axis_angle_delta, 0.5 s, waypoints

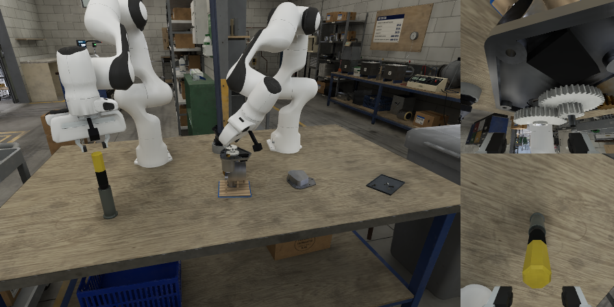R 479 -490 1022, 0 0 -100, 34 -94 0, 46. L 389 -28 961, -42 -39 -82, 68 -74 0, 57. Camera 1310 -239 1325, -89 20 -40, 22 98 -1

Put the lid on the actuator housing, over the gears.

right position: 0.0 0.0 0.0
left position: 0.9 8.4 2.0; rotation: 0.18 -0.73 -0.66 15.7; gripper: 8.0
